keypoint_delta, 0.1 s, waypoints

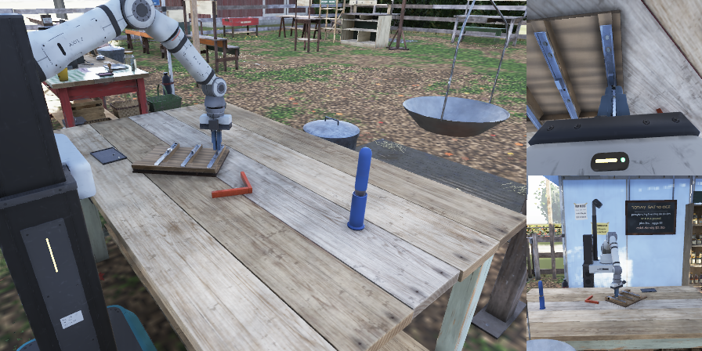R -176 509 1301, 0 100 -6, 99 0 -12, 5. Base. Camera 578, 0 44 90, 100 0 0

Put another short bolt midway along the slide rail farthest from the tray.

R499508498503500495493500497 B500500500
